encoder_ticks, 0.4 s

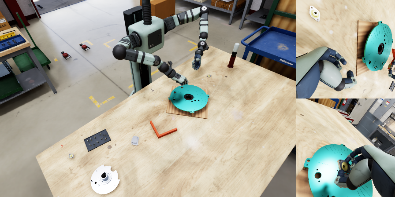R joints 121 45 50 114 25 9 -40, 529 -110 114, 1 31 -95, 94 33 12, 13, tips 14 21 91, 15 56 92, 6 37 55, -9 36 48. L joints 120 58 36 122 6 -11 52, 452 97 110, 6 -100 -5, -39 -7 92, 11, tips 15 -23 91, 14 -56 92, 5 -36 62, -9 -34 55. Torso joints 628. Base. Camera 1137 -876 983, -56 41 -72, 65 75 -7
3423,2566,2622,3339,2328,2147,1598,13,14,21,91,15,56,92,6,37,55,-9,36,48,3408,2712,2463,3433,2111,1928,2639,11,15,-23,91,14,-56,92,5,-36,62,-9,-34,55,628,0,0,2048

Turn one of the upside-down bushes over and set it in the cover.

3460,2517,2573,3379,2439,2216,1617,0,14,24,89,15,51,91,5,37,55,-9,36,48,3496,2683,2441,3445,2225,1939,2659,11,15,-23,91,14,-56,91,5,-37,62,-9,-34,55,628,0,0,2048
